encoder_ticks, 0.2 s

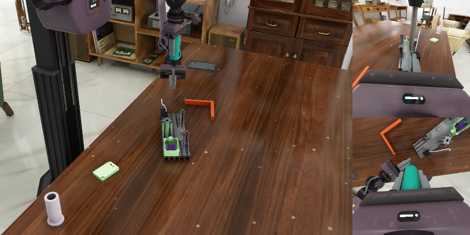R joints 114 -1 -110 92 -68 23 8, 427 70 292, 1 0 -100, -9 -100 0, 36. L joints 55 58 -118 98 27 28 -126, 421 81 130, 33 -92 -21, -94 -34 0, 2. Torso joints 802. Base. Camera 899 -1228 873, -28 79 -54, 93 35 4
3348,2038,794,3098,1270,2311,2139,36,2677,2702,707,3158,2354,2365,613,2,802,0,0,2048

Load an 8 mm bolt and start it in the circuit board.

3349,2039,795,3099,1269,2312,2139,26,2681,2700,710,3157,2350,2363,616,0,802,0,0,2048
